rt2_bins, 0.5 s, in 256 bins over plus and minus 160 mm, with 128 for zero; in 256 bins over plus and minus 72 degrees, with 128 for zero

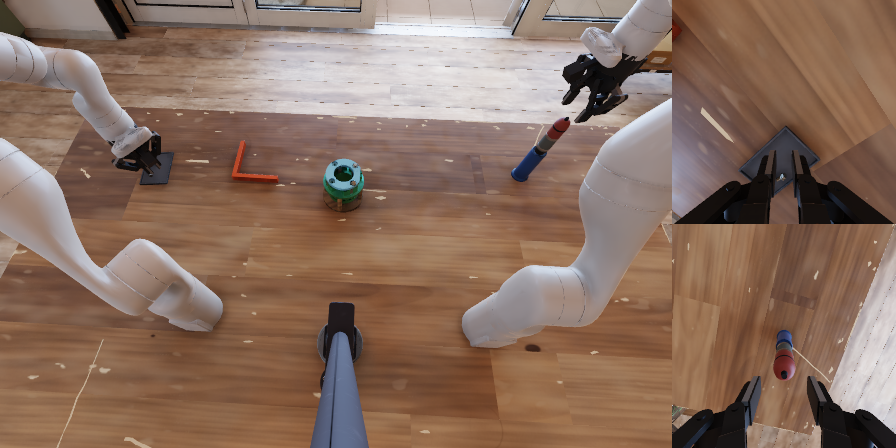R 501 -502 267, 0 0 -100, 97 26 0, 50. L 424 533 79, 6 0 -100, -78 63 -4, 17. Camera -97 3 806, 45 2 -89, 5 -100 0

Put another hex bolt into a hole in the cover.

0 128 128 128 128 128 128 106 130 147 109 134 127 126 205
